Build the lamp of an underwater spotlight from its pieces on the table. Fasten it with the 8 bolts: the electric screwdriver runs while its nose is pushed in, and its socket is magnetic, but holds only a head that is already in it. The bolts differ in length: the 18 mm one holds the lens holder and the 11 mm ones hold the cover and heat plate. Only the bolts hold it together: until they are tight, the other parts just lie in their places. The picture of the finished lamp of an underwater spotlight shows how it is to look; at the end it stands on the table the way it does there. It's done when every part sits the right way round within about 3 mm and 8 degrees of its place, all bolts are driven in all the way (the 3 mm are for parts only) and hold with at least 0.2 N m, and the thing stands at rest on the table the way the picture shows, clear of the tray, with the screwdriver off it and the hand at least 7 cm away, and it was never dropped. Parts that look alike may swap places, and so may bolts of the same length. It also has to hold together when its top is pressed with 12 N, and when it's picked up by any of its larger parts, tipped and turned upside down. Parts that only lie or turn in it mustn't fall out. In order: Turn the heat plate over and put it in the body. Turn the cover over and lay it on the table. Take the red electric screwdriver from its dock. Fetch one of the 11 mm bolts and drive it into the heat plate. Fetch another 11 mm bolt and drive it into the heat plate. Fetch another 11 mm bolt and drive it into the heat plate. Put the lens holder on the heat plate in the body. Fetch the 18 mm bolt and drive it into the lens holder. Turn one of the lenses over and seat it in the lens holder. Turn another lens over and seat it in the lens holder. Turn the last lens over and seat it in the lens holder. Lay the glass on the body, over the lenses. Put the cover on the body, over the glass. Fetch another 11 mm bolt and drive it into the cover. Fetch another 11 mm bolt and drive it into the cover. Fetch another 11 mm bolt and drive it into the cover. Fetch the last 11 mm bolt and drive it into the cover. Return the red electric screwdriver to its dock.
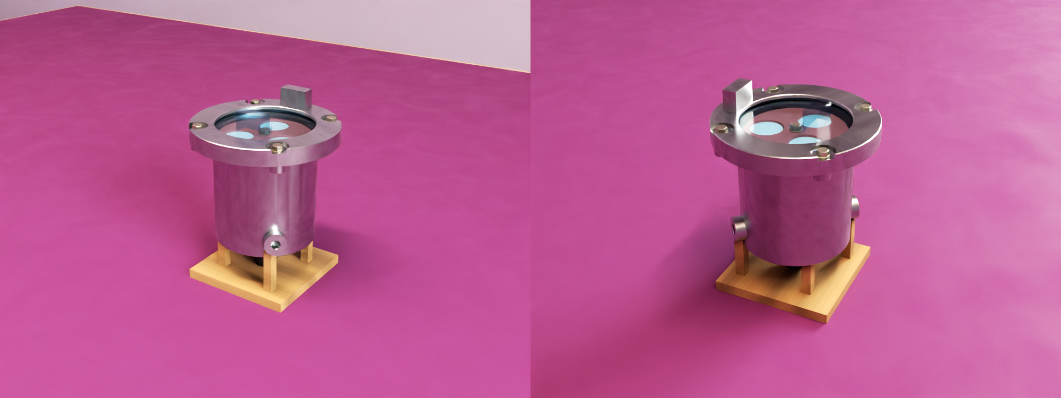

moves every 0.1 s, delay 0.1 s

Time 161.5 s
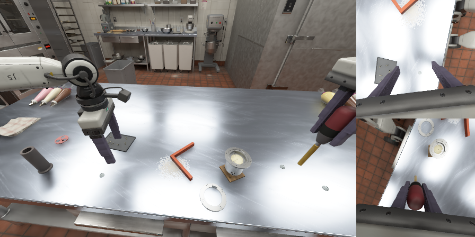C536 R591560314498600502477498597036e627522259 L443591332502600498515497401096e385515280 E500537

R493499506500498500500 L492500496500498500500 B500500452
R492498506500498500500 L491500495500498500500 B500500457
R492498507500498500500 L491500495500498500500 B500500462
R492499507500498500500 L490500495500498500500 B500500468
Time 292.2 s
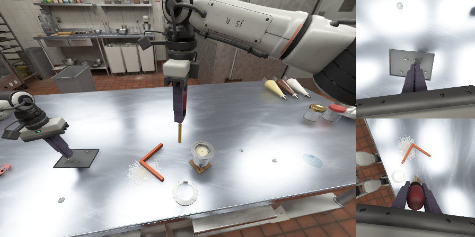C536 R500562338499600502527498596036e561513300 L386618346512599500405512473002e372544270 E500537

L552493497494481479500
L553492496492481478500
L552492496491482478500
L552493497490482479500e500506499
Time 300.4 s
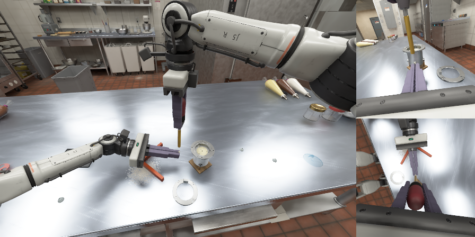C536 R499569338499600502527498596036e562515301 L499609340598520497497499400002e392572281 E500537

R499513499
R500507500 L500499500
R500503500
R500502500
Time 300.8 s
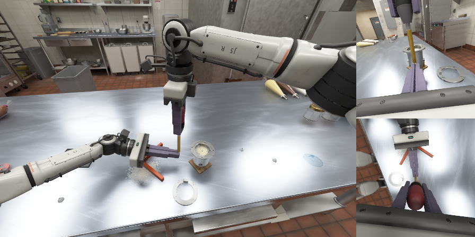C536 R499575338499600502527498596036e563519302 L499609340598520497497499400002e392572281 E500537

R500502500
hold
hold
L500498500500500499500
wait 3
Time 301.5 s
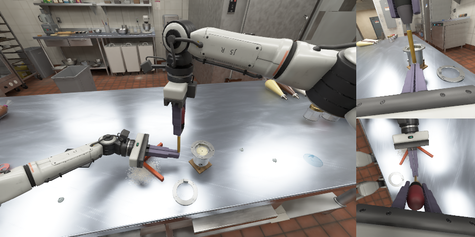C536 R499575338499600502527498596036e563519302 L499609340598521497497499400002e392572281 E500537

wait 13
R501501500
R503501499
R504501499
hold
R501500500499492499500
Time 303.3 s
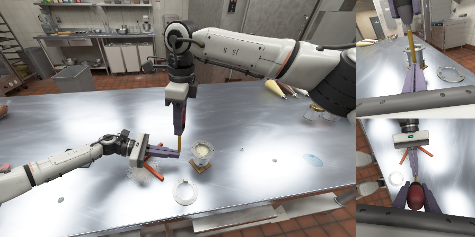C536 R500575338498600502527498596036e565519302 L499609340598521497497499400002e392572281 E500537

R499500500500473499500
R498500500500459499500
R499500500500455499500
R499500500500455500500
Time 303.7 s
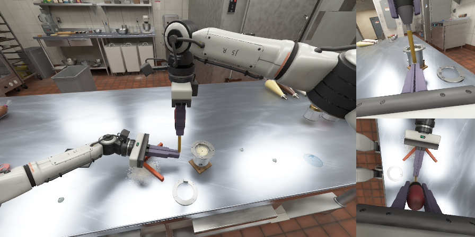C536 R500575339498600502491498600036e564520302 L499609340598520497497499400002e392572281 E500537

R500499499500455500500
R500499499499455500500
R500499500499455500500
R500499500500463500500
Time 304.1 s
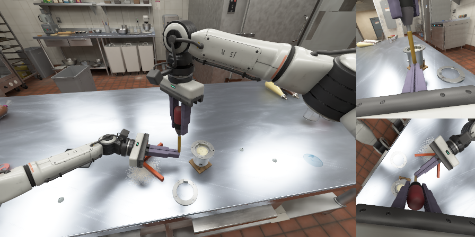C536 R500575339498600500429498571036e563522302 L499608340598520497497499400001e392573281 E500537

R500499499500481500500
hold
hold
hold
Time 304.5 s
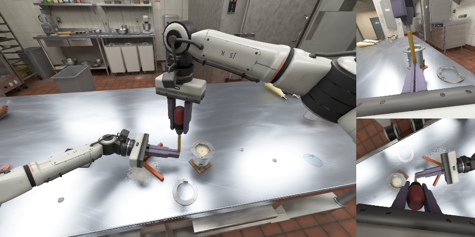C536 R500575340497600500410498543036e563522303 L499608340598520497497499400002e392573281 E500537

hold
hold
hold
hold
hold
hold
hold
hold
hold
hold
hold
hold
hold
hold
hold
R500498500
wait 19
L500501500500500501540
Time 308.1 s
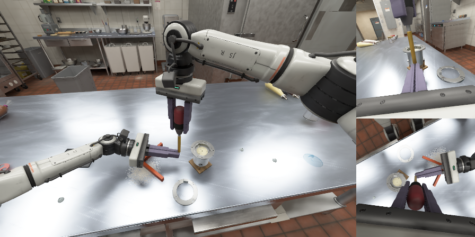C536 R500575340497600500410498543036e563522303 L499608340598520497497499400002e392573281 E500537

L500501500500500501540
L500501500500500500540
L500501500500500500540
L501500499500500500540
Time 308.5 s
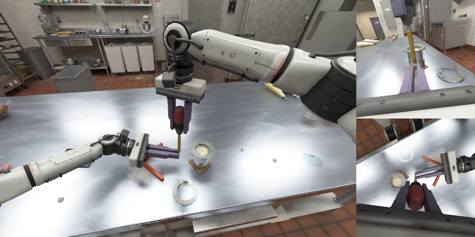C536 R500575340497600499410498543036e563522303 L499609340598520497497499400019e392573281 E500537

L501499500500500500540
L500499500500500500540
R500499500 L500499500500500500540
L500499500500500500525
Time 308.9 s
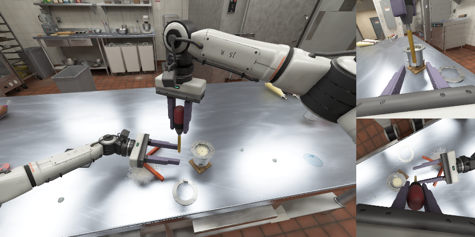C536 R500575340497600499410498543036e563522303 L499609340598520497497499400072e392573281 E500537

hold
hold
hold
hold
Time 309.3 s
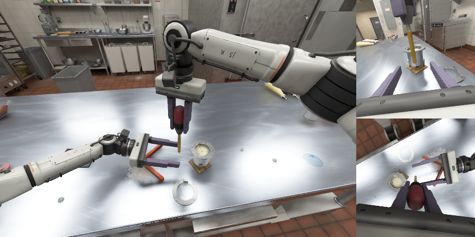C536 R500575340498600499410498543036e563522303 L499609340598520497497499400086e392573281 E500537

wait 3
R500497500
R500492500
R500485499
R502479499
R506477500 L501500500
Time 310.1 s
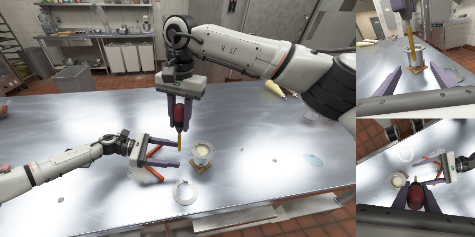C536 R500572340498600499410498543036e563521302 L499609340598520497497499400086e392573281 E500537

R516484500500501499500 L507500500
R526493500500502498500e520489495 L515500500500500499500
R532499499499502498500e526487493 L523500500
R534499499499502499500 L528500500500500499500
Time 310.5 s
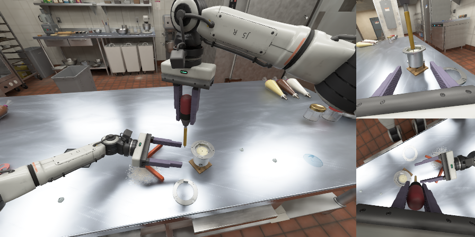C536 R507566340499600499410499544036e567516301 L503609340598520496497499400086e394573282 E500537

R535499499500502498500 L529500500500500498500
R533500499500502498500 L528501500
R527503499 L528502500500499499500
R520507499499501499500 L527503500
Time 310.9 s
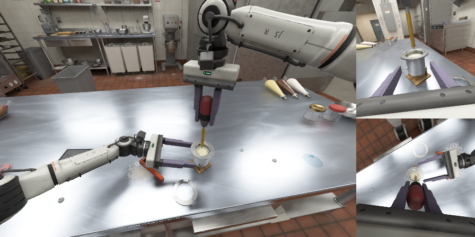C536 R522566339501600499412501547036e579515298 L515609340598517496496499400086e401577285 E500537

R510508499 L523504500
R502507499 L518503501500500500460e512501507
R500505500 L510501500500500500460
R500504500 L503500500500500500460
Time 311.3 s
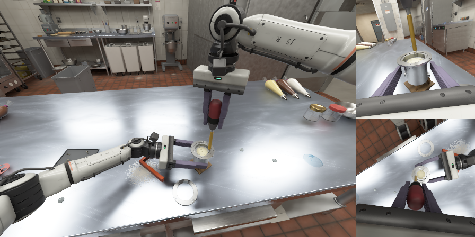C536 R527569339502600498412502548036e584517297 L526610340599517497497499400086e408578288 E500537

hold
L500500500500500500460
R500500500 L500501501500499500490
L500500501499499500490
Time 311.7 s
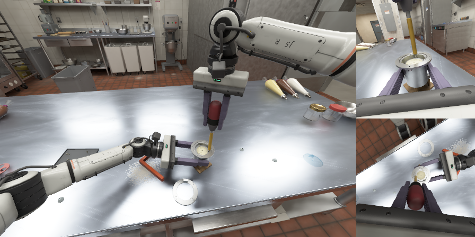C536 R527570339502600498412502548036e584518297 L527610340599517496496499400066e409578289 E500537

L499500501499500500490
hold
hold
hold
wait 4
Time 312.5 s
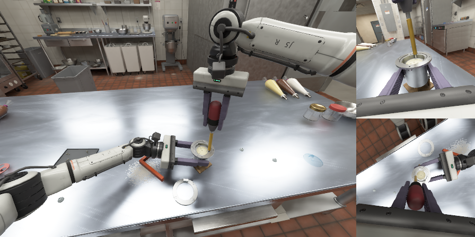C536 R527570339502600498412502548036e584518297 L527610340599516497497500400066e409578288 E500537

hold
hold
hold
hold
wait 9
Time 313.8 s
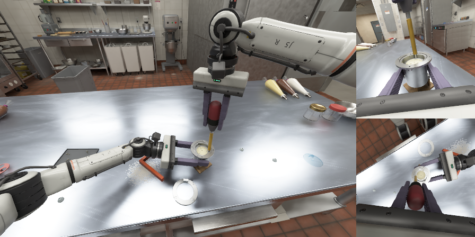C536 R527570339502600498412502548036e584518297 L527610340599516497497500400066e409578288 E500537

hold
hold
hold
hold
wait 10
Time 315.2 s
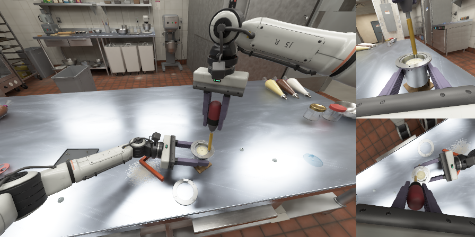C536 R527570339502600498412502548036e584518297 L527610340599516497497500400066e409578288 E500537

hold
hold
hold
hold
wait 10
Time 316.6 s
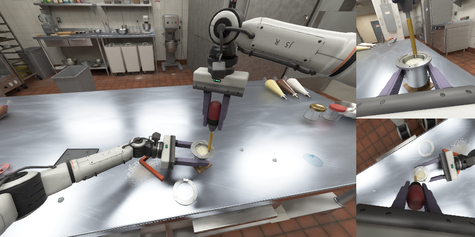C536 R527570339502600498412502548036e584518297 L527610340599516497497500400066e409578288 E500537

hold
hold
hold
hold
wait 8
